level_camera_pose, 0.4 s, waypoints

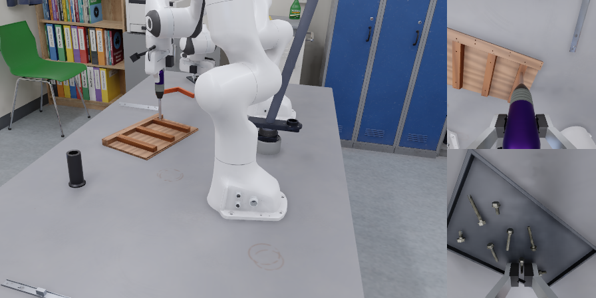R -108 617 2082, 0 100 0, 89 0 -46, 6. L -217 436 1481, 1 100 -1, 19 1 98, 35. Camera 632, 2 44 90, 100 -5 0
R473654770500600500589500454006 L446609620501600499519501598035

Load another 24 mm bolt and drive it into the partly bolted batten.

R473654770500600500589500454008 L446610620501600500519500598000
